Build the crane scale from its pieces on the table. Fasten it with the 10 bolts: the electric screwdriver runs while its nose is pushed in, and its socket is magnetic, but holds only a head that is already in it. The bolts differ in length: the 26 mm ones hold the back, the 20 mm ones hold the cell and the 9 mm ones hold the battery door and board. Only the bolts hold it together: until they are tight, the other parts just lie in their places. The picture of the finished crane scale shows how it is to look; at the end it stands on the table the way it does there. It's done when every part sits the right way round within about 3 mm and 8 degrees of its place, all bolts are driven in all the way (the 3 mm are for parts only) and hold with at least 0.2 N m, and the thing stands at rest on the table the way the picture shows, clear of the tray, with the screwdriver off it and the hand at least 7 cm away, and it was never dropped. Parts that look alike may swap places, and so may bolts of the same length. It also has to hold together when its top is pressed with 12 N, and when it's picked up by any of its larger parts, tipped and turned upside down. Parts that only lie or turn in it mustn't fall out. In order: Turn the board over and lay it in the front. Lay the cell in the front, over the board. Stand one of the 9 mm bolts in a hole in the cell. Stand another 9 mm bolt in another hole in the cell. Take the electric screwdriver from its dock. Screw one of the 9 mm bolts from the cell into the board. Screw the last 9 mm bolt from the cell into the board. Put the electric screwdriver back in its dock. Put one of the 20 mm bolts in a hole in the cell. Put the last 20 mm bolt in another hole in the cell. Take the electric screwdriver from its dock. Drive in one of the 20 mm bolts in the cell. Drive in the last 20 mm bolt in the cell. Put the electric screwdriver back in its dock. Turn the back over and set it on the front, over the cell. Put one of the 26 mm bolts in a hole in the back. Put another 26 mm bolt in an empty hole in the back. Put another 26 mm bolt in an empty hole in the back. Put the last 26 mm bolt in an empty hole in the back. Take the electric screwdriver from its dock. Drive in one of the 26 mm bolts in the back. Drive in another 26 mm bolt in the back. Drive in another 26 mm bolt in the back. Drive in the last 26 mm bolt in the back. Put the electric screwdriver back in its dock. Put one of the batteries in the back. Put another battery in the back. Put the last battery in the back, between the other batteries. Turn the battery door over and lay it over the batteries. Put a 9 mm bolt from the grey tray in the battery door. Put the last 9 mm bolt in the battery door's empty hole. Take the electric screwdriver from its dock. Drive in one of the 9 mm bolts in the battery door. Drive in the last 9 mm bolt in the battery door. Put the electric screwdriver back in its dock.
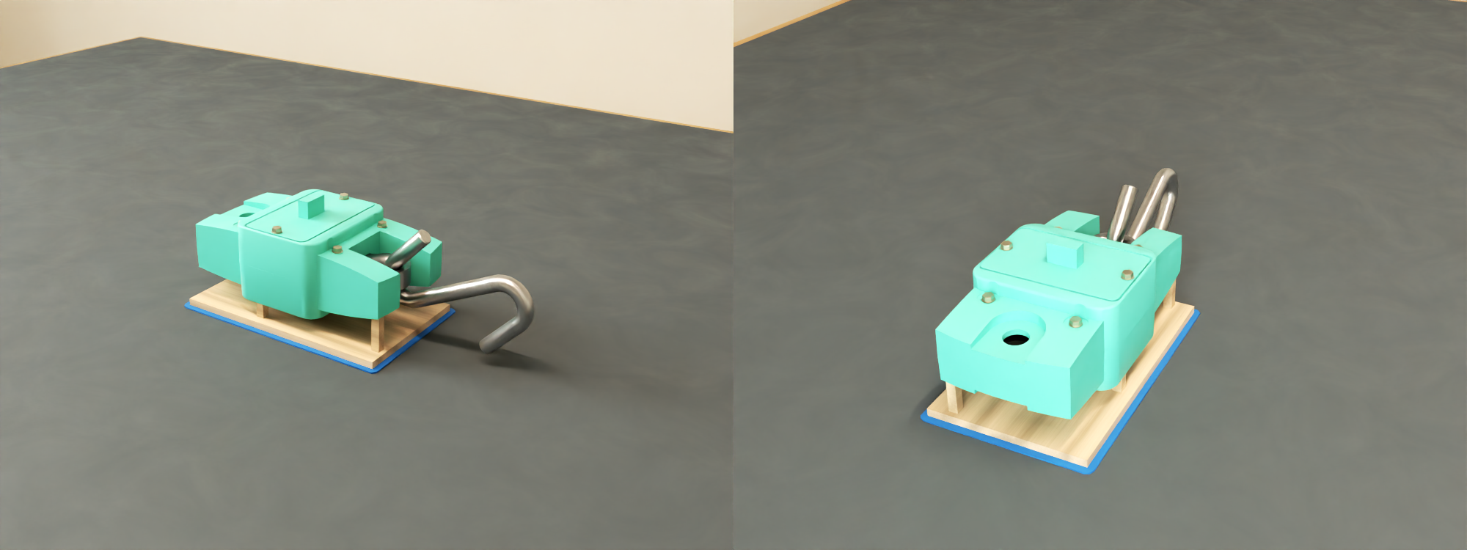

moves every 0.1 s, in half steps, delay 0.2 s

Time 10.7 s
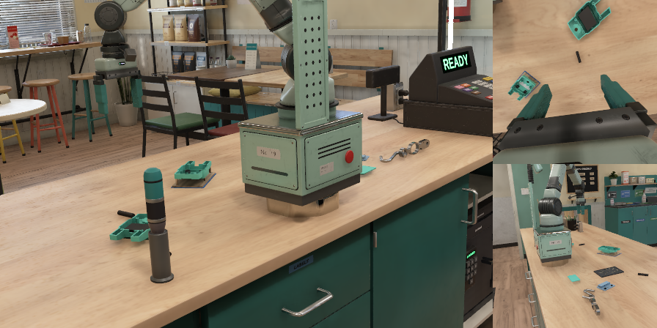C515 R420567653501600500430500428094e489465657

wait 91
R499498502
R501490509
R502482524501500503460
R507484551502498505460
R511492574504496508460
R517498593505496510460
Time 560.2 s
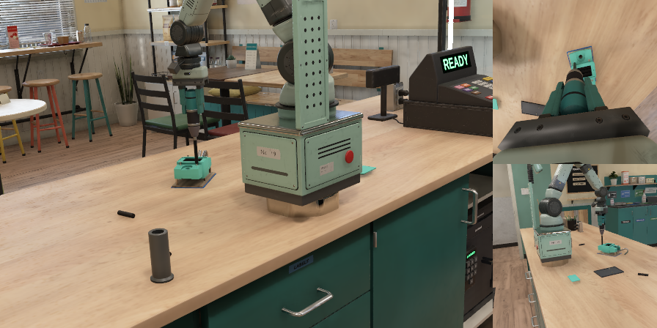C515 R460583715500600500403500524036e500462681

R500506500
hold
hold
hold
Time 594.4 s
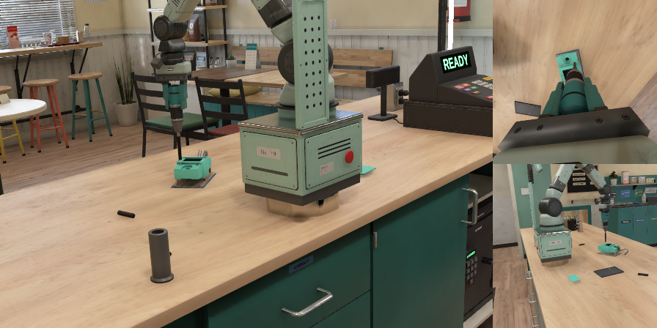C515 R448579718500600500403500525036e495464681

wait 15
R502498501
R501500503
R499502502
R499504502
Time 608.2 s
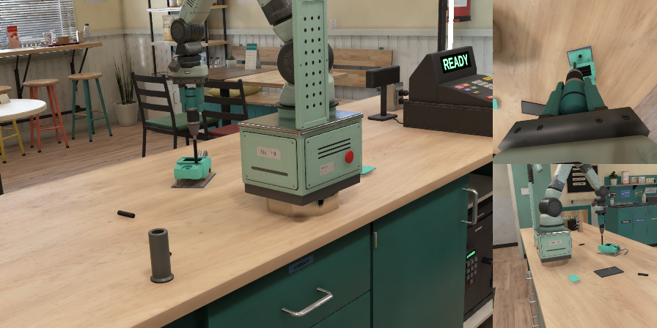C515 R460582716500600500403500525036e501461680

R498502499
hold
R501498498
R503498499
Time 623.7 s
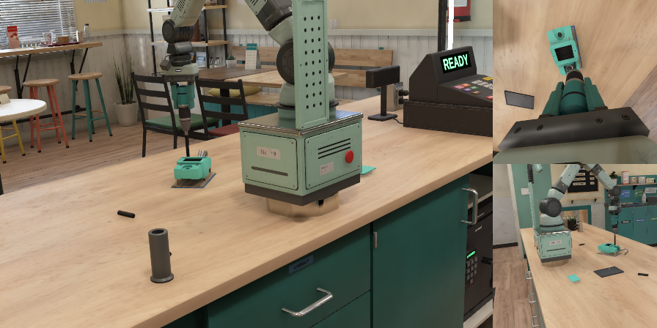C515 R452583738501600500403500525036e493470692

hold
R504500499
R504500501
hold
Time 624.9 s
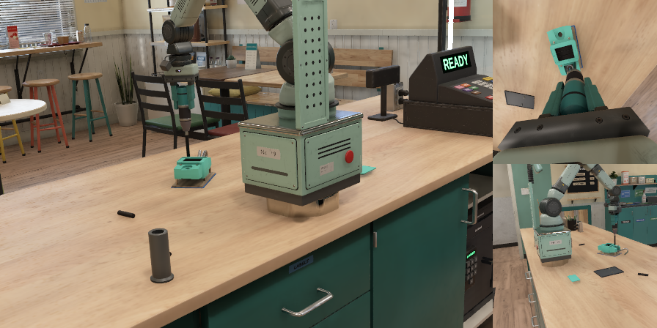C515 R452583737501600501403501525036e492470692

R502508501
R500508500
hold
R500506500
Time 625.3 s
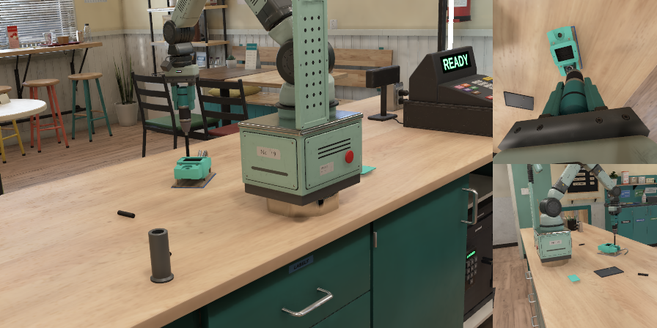C515 R452583737500600500403500525036e493470692

R502506501
R502506501
R502506501
hold
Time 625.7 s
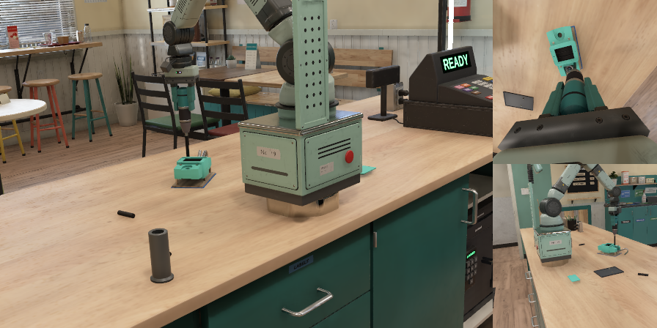C515 R452584737500600500403500524036e492470692

hold
R502506501
hold
hold
R500506500
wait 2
R502506501
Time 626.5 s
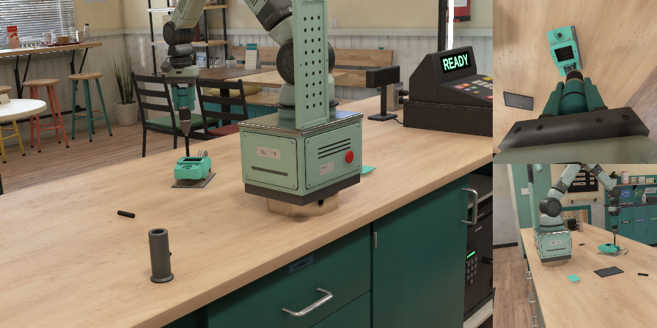C515 R452584737500600500403500524036e492470693

hold
hold
R502504501
R500492500
R500480500
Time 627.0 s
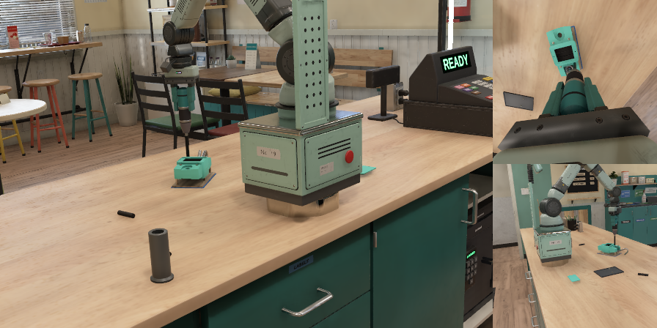C515 R452584737500600500403500524036e492470693

R500484500
R499490502
hold
hold
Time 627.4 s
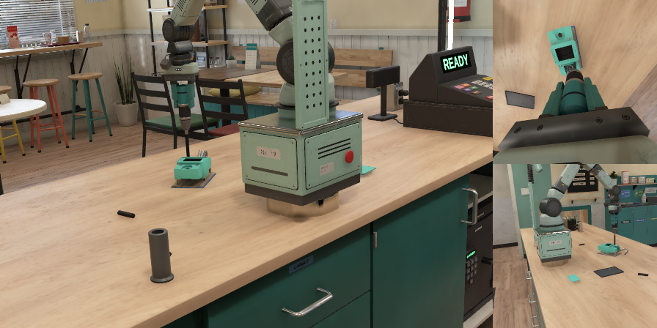C515 R452582737500600500403500525036e493469691

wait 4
R500492500
R500482500
R498474487
R493472466
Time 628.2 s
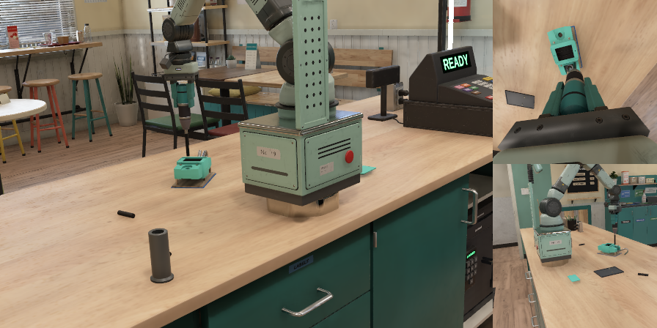C515 R452581738500600500403500525036e493469691

R487480448
R483492436
R486502438
R489506443
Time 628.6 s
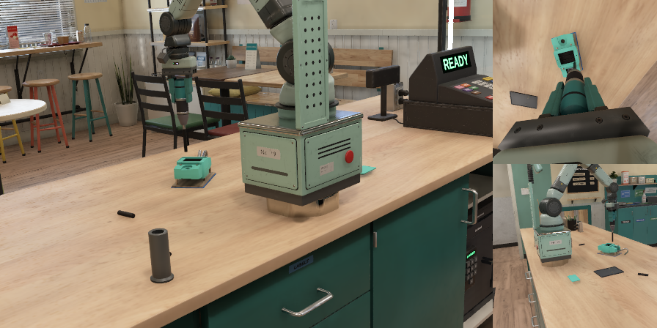C515 R450576731500600501403500525036e495466686

R493512461
R496518477
R500516489
R501510496
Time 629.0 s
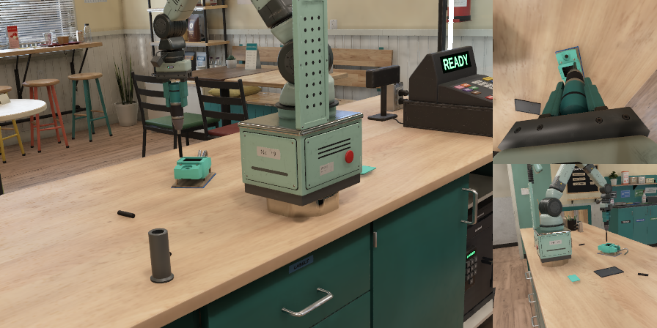C515 R448578720500600501403500525036e495465681

R500506500
hold
hold
R500496500
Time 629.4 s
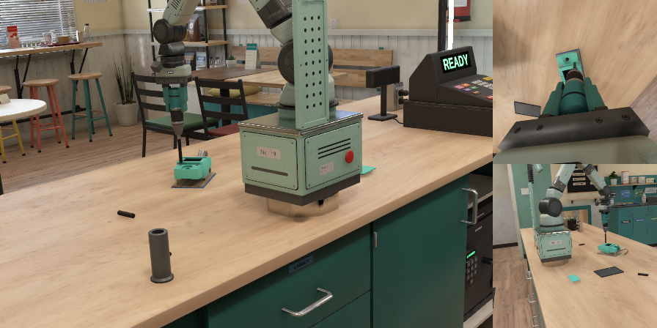C515 R448581718501600500403501525036e493466682

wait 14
R500500500
R497500501
R497502501
R497504501
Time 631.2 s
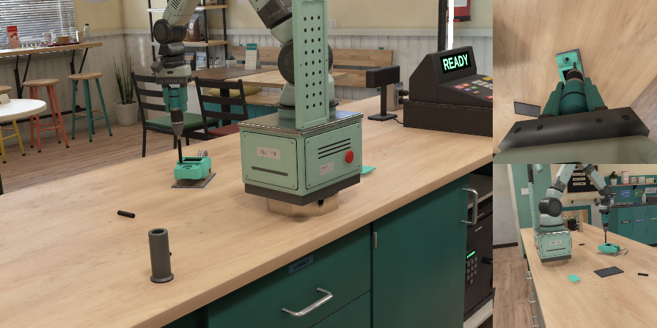C515 R448582718501600500403500525036e493466682

R498504499
R499500497
hold
R503500499
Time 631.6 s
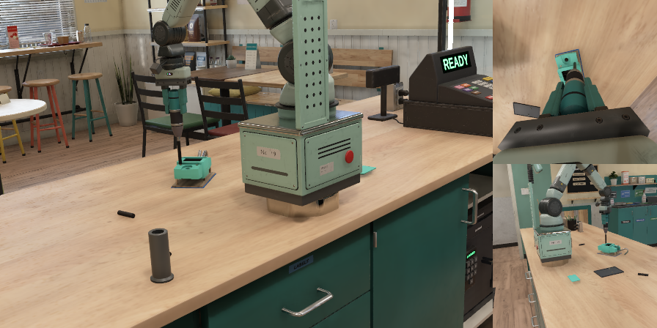C515 R447583718501600500403501525036e492466682

hold
R504500499
R502500501500500500500
R499500504
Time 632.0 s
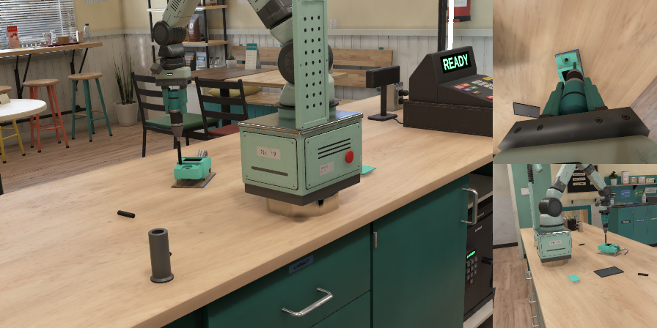C515 R447583718500600501403500525036e493466682

hold
R497500501
R498500499
R499502497
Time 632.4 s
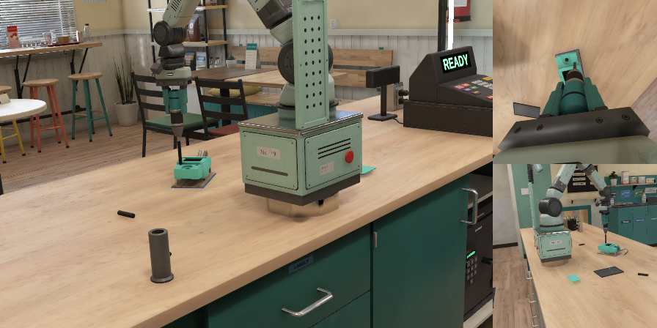C515 R448583718500600500403501525036e493466682

hold
R501504498
R502506501
R500508500
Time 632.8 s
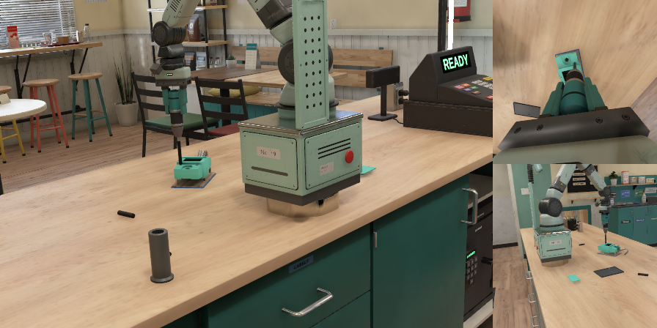C515 R447583718501600501403501525036e492466682

R500508500
R500508500
hold
R500506500
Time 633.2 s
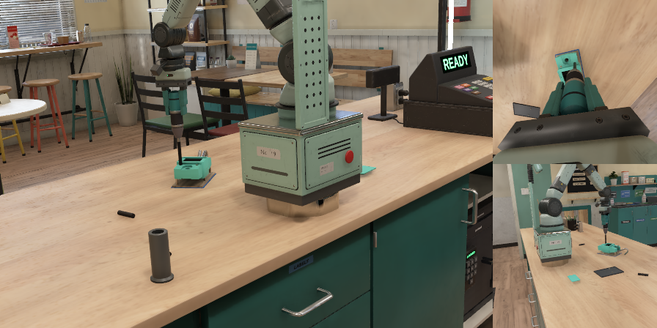C515 R448584718501600501403500524036e492467682

hold
hold
hold
hold
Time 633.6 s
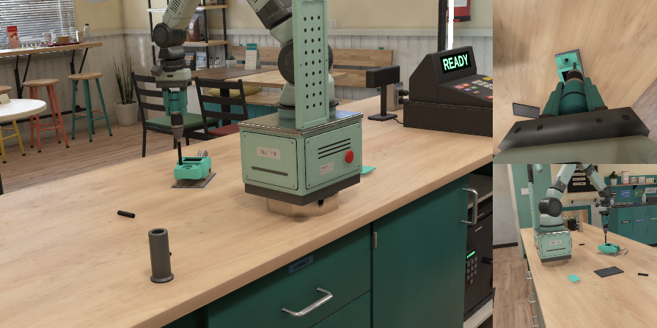C515 R448584718501600501403500524036e492467682

R500506500
hold
hold
R500506500
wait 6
R500498500
R500484500
R500480500
hold
hold
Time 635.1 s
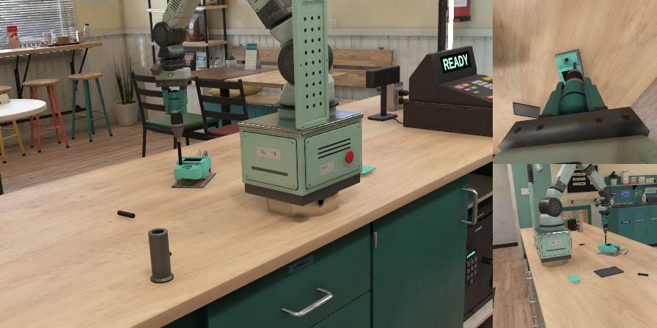C515 R448583718500600501403500524036e492466682

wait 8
R500496500
R500486500
R499472497
R498456476500496500500
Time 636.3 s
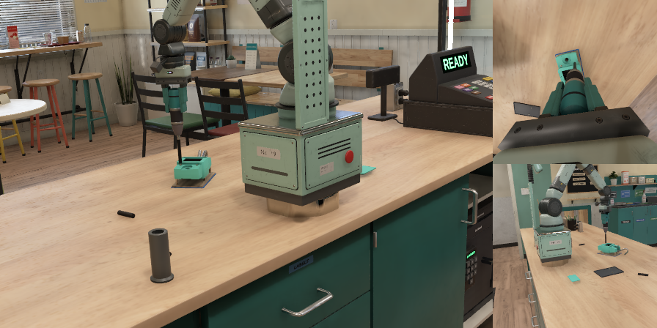C515 R448581718500600501403500525036e493466681

R495446449500490500500
R493450421500486500500
R489462407498484499500
R490470399498480499500
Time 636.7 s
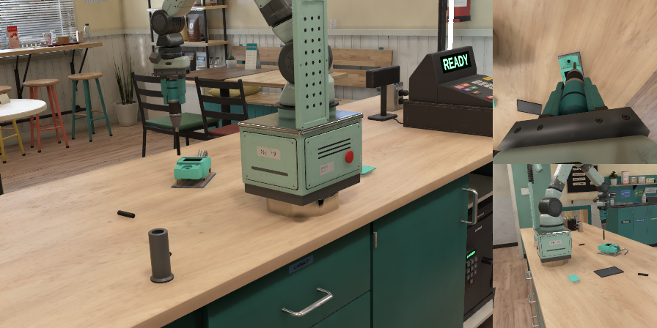C515 R447573713500600501402500521036e498462677

R491476397500480500500
R494482394500480500500
R495486390500480500500
R498488395498482499500
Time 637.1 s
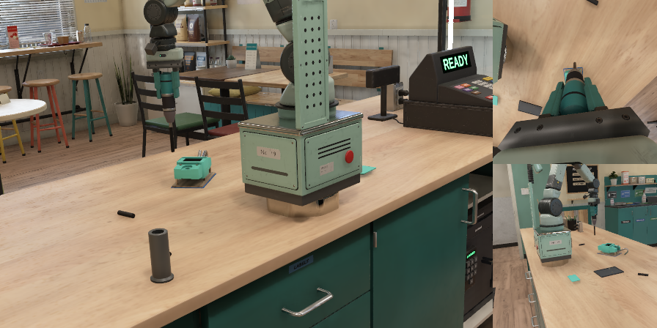C515 R445567692500600501400500508036e505457668

R498486395497482501500
R498488393499480502500
R500490394500480500500
R499490391498482499500
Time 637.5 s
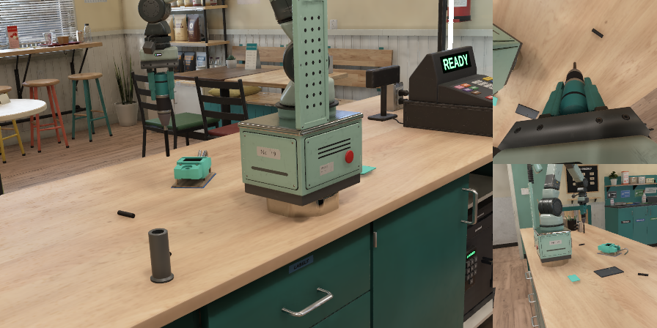C515 R445564668500600500400500493036e509456661

R498492393498482499500
R500494396500482500500
R500494394500480500500
R499492391500480500500
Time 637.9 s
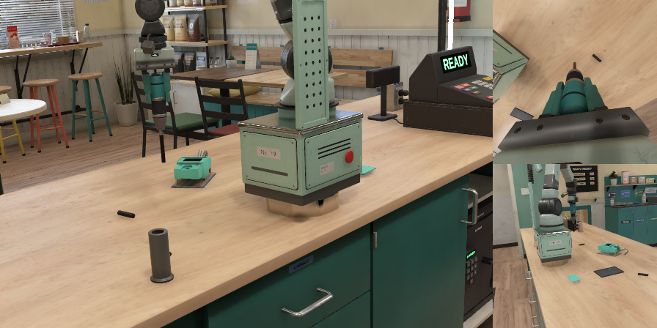C515 R445563648500600500402500481036e509455656

R501492392500482500500
R504494395497482501500
R507496394497480501500
R507494392500480500500
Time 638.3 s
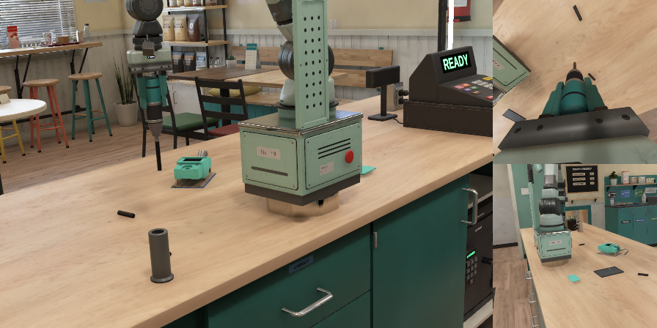C515 R445561622500600501406500465036e506457649

R508494390500482500500
R508496395500482500500e470522466
R508500395500480500500
R508502395498482499500e462530463
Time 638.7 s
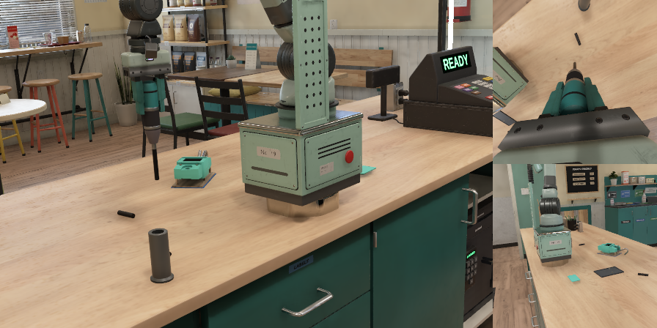C515 R447561602500600501411500454036e502460641

R512504390498482499500
R512508391499480502500
R511514393499480502500
R512524398498482499500
